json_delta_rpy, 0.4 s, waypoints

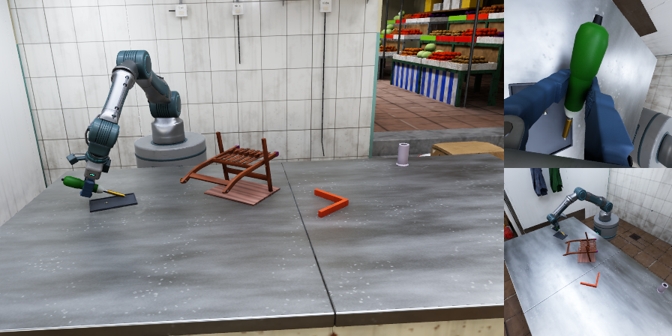R 625 -186 53, -37 -45 -82, -90 -6 44, 25. Base. Camera 1924 324 534, -95 3 -32, 5 100 -3

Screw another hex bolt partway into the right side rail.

{"arm": {"position": {"x": -2.5, "y": 7.2, "z": 0.7}, "rotation": {"roll": -0.4, "pitch": -0.2, "yaw": 0.0}, "grip": 0.00}}
